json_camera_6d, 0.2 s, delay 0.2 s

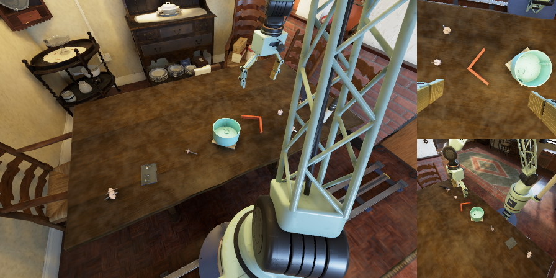R 261 -300 888, 0 62 79, -91 32 -25, 176. Base. Camera 817, 0 -61 -79
{"arm": {"position": [0.261, -0.300, 0.888], "rotation": [0.404, 0.719, -0.566, -0.915, 0.316, -0.252], "gripper": 0.176}, "base": [0.000, 0.000, 0.000]}

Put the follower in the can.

{"arm": {"position": [0.261, -0.294, 0.895], "rotation": [0.404, 0.719, -0.566, -0.915, 0.316, -0.252], "gripper": 0.176}, "base": [0.000, 0.000, 0.000]}
